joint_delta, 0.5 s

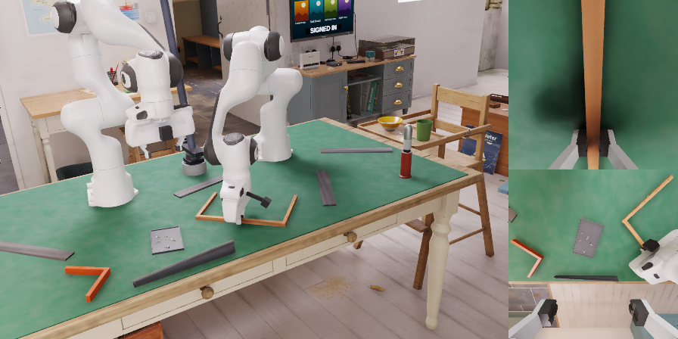R joints -2 -19 11 144 5 55 6, 480 -288 301, 0 0 -100, 0 100 0, 80. L joints 46 41 -2 110 2 29 87, 504 -64 15, 1 1 -100, 70 -72 0, 11. Camera 1823 -744 797, -81 45 -38, 51 86 -5

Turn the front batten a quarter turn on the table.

L495500504504503494495523
